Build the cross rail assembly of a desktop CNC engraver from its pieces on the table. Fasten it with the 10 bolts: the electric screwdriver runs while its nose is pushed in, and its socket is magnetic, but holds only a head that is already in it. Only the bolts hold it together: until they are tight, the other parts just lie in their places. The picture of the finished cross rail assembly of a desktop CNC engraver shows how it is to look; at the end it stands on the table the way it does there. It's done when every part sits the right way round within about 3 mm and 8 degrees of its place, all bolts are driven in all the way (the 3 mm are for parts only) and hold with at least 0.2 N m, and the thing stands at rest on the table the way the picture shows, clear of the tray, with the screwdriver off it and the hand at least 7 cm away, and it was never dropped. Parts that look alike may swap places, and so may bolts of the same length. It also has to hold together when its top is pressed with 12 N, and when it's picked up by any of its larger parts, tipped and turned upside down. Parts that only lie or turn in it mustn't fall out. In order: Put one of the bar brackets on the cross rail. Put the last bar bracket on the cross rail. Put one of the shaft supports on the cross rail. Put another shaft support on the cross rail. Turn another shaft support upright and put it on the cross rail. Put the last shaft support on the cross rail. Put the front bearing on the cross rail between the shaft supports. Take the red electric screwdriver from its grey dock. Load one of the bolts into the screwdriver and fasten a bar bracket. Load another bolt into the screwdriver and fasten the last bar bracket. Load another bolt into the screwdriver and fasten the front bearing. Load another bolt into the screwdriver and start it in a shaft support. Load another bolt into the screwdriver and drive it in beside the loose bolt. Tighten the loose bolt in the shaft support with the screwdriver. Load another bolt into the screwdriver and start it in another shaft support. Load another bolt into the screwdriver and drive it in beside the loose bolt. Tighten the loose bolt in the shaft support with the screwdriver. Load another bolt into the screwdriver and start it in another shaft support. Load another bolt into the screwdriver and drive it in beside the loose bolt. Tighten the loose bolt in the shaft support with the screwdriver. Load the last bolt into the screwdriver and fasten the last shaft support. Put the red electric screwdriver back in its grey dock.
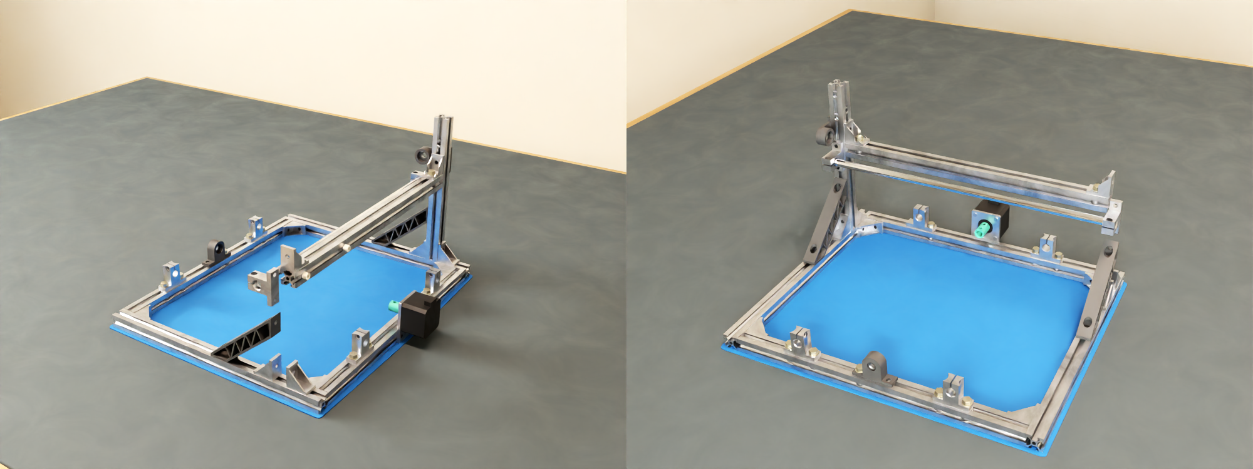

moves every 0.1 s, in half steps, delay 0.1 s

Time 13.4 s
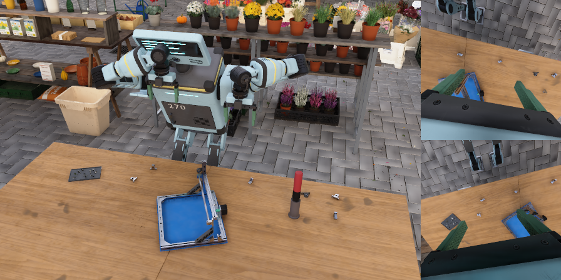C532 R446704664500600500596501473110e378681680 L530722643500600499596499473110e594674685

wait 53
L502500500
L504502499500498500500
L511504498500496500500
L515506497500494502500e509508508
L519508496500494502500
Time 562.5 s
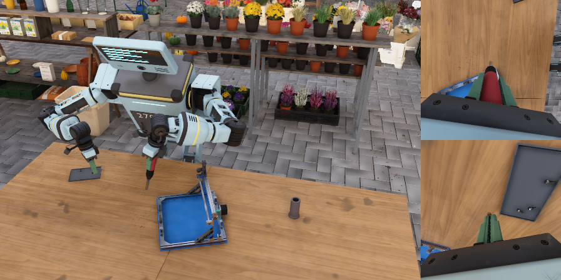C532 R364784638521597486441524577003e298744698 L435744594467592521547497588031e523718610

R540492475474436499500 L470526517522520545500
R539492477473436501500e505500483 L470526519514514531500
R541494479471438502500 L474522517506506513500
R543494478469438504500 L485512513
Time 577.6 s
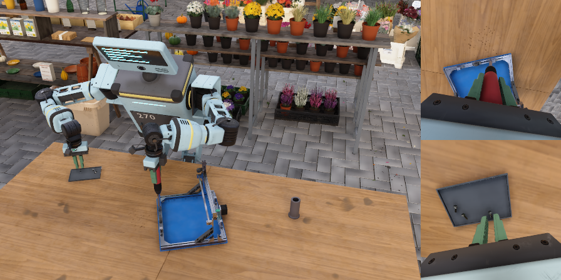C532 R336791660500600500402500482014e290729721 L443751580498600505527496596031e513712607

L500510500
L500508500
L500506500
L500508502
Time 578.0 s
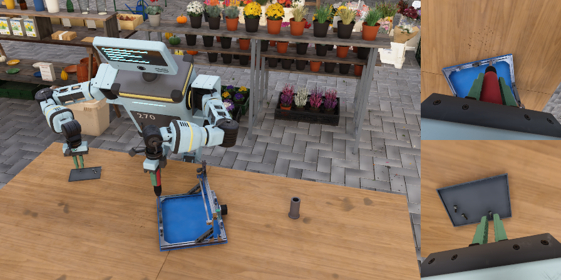C532 R336791660500600500402500482014e290729721 L443753580498600505527496596031e514713607

L500508502e502496500
L500508500
L500498500
hold
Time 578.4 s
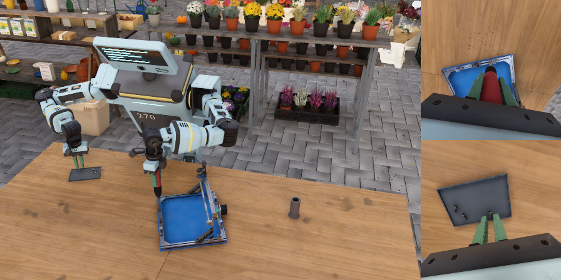C532 R336791660500600500402500482014e290729721 L443755580498600505527496596031e514712607

hold
hold
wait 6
L502500502
L501500504
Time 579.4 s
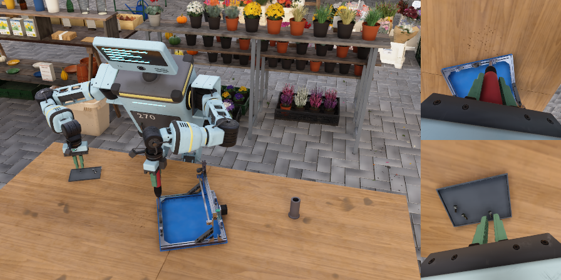C532 R336791660500600500402500482014e290729721 L443754580498600505527496596031e514712608

L499502504
L498502502
L496502499
L496500497
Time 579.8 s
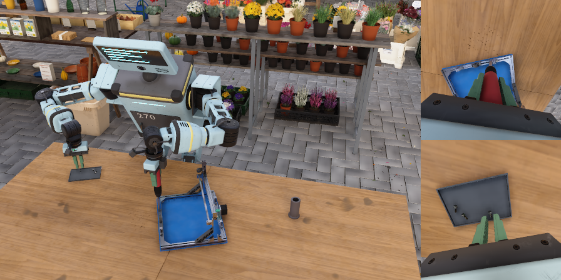C532 R336791660500600500402500482014e290729721 L443754581498600504527497596031e514712607

L499500496
L503500496
L506500499
L506500501
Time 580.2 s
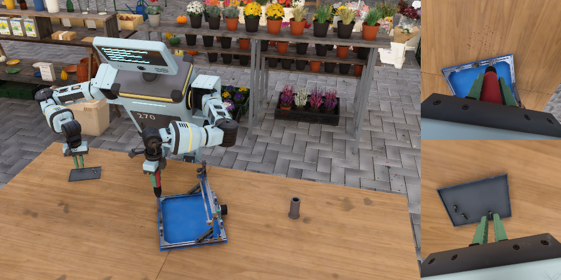C532 R336791660500600500402500482014e290729721 L443754580498600505527496596031e514713608

L502500502
L499500504
L498500502
L498500500500500498500
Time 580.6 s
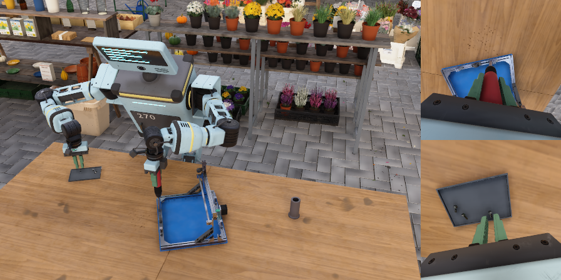C532 R336791660500600500402500482014e290729721 L443754580498600504527497596031e514713608

hold
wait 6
L500502500
L500506500
L500512500
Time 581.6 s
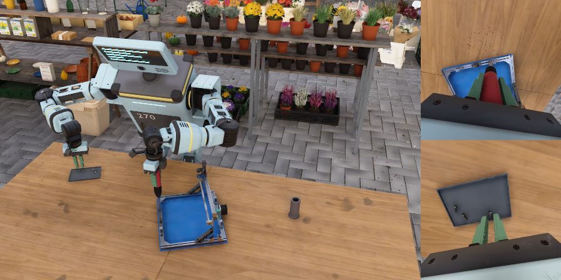C532 R336791660500600500402500482014e290729721 L443755580498600504527496596031e514713607

L502516500
L502516500
L500514500
hold
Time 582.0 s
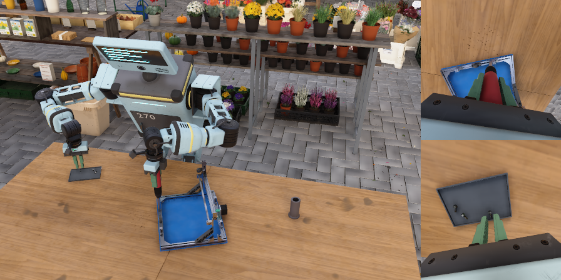C532 R336791660500600500402500482014e290729721 L443755581498600504527496596031e514713608

L500516498
hold
L500516500
hold
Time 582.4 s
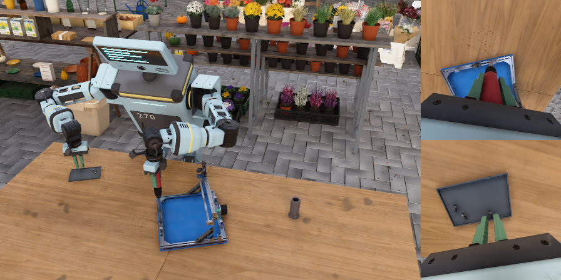C532 R336791660500600500402500482014e290729721 L443756580498600504527496596031e514713608

hold
hold
hold
hold
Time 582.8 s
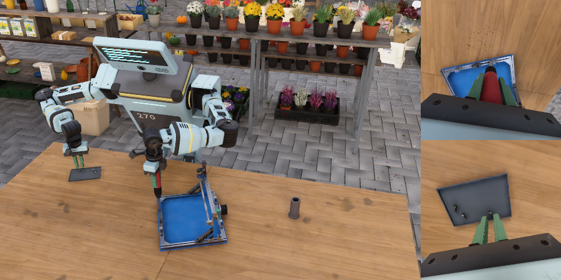C532 R336791660500600500402500482014e290729721 L443756581498600504527496596031e514713607

hold
hold
hold
hold
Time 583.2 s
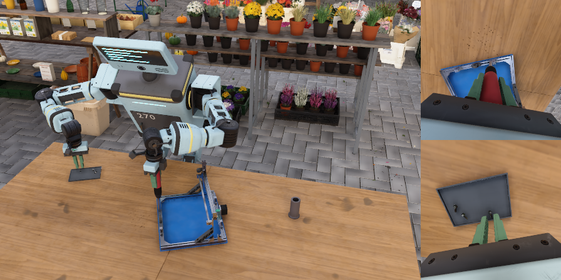C532 R336791660500600500402500482014e290729721 L443756581498600504527496596031e514713607

hold
hold
hold
hold
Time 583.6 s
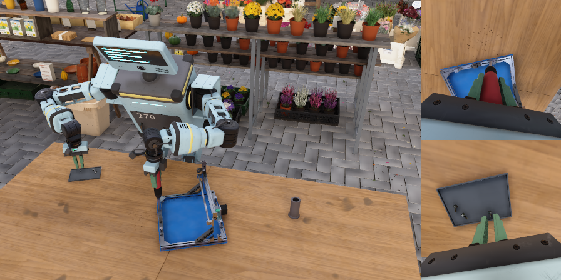C532 R336791660500600500402500482014e290729721 L443756581498600504527496596031e514714607

hold
hold
hold
hold
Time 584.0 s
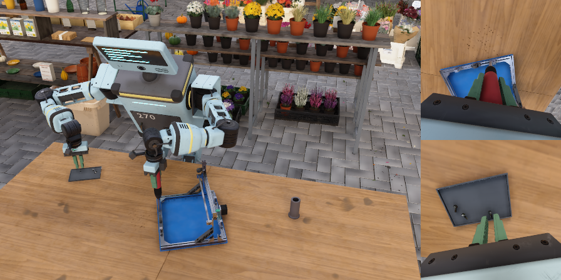C532 R336791660500600500402500482014e290729721 L443756581498600504527496596031e514714608

hold
hold
hold
hold
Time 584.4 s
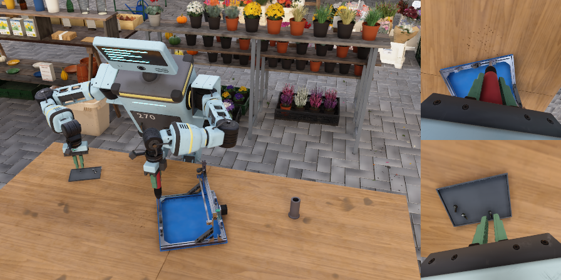C532 R336791660500600500402500482014e290729721 L443756581498600504527496596031e514714608

L500510500
hold
hold
hold
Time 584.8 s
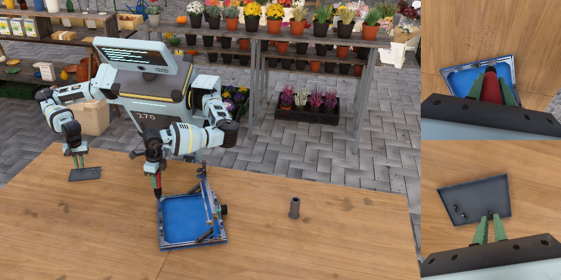C532 R336791660500600500402500482014e290729721 L443757581498600504527496596031e514714608

hold
hold
hold
hold
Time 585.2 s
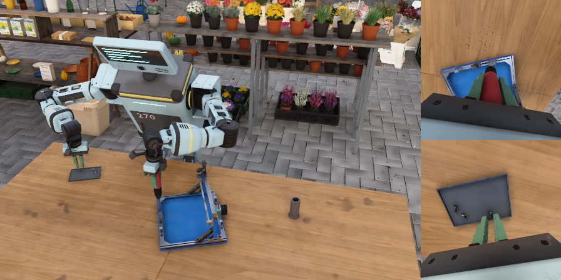C532 R336791660500600500402500482014e290729721 L443757581498600504527496596031e514714608

hold
hold
hold
hold
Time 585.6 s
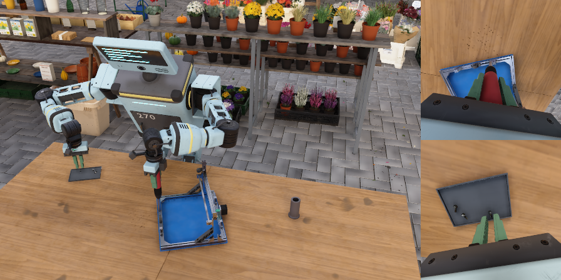C532 R336791660500600500402500482014e290729721 L443757581498600504527496596031e514714608

hold
L500502498
L500486498
L498472498
